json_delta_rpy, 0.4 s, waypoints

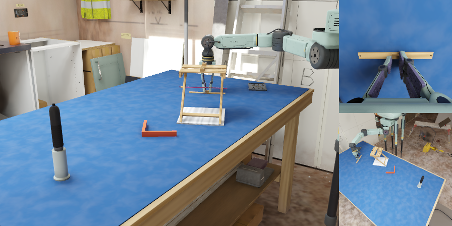R 836 -119 25, 0 0 -100, 91 42 0, 17. Base. Camera -122 1554 529, 56 -77 -32, -81 -58 -1

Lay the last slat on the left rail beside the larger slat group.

{"arm": {"position": {"x": -36.7, "y": 68.5, "z": 135.2}, "rotation": {"roll": 0.1, "pitch": 0.5, "yaw": 0.6}, "grip": 0.09}, "base": {"forward": 0.1, "left": 0.1, "turn_left": 0.0}}
